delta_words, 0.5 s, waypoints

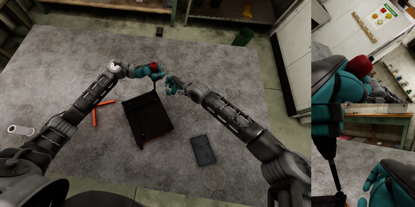R 55 639 334, -57 82 -3, -8 -2 100, 7, tips 17 32 106, 18 63 108, 6 44 74, -10 40 66. L 34 477 290, 67 -4 -74, -74 4 -67, 0, tips 35 -62 103, 20 -36 70, 6 -35 70, -9 -32 64. Base. Camera 737, 0 93 36, 100 0 0

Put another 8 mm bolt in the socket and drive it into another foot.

R left 4 down 3 near 7 tipnear 1 cw 6 tipright 5 open 1t500500500i500500500m500500500r500500500 L down 11 tipleft 1t500499500i502490485m500491489r500490491 B500500500
